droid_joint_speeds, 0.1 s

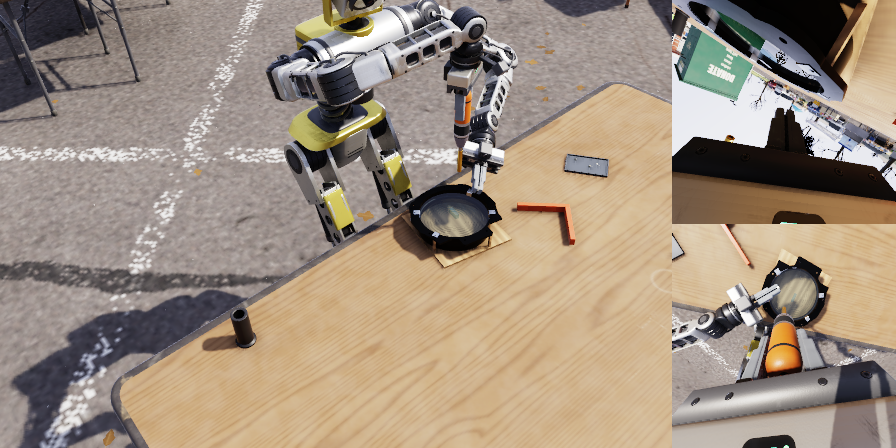R joints 114 10 -86 81 -68 101 48, 419 10 339, 0 0 -100, 44 -90 0, 36. L joints 30 49 -62 116 -165 15 52, 454 45 106, 62 -74 -26, 69 67 -29, 2. Torso joints 370. Base. Camera 1278 -940 1188, -61 40 -68, 61 79 -8

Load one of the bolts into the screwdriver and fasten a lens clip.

[0.00, 0.00, 0.00, -0.01, 0.00, 0.00, -0.01, 0.76, -0.75, -0.33, 0.55, 0.10, 0.04, -0.11, -1.21, 1.00, 0.000, 0.000, 0.000, 0.00]
